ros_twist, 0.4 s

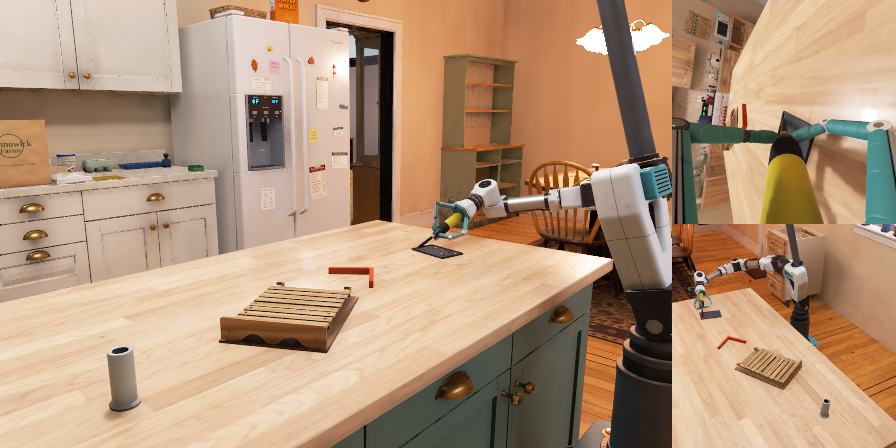R 744 -183 38, 26 84 -48, -37 -37 -85, 21, tips 0 -15 166, 15 10 166, -14 9 166. Base. Camera -237 1303 446, 68 -70 -20, -72 -69 -1

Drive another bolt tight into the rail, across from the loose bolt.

twist: {linear: {x: -0.020, y: -0.002, z: 0.014}, angular: {x: 0.00, y: 0.00, z: 0.00}}
gripper: {position: 0.006}
thumb: {thumb_x: 0.000, thumb_y: 0.000, thumb_z: 0.000}
index: {index_x: 0.000, index_y: 0.000, index_z: 0.000}
middle: {middle_x: 0.000, middle_y: 0.000, middle_z: 0.000}
cmd_vel: {linear: {x: 0.000, y: 0.000}, angular: {z: 0.000}}
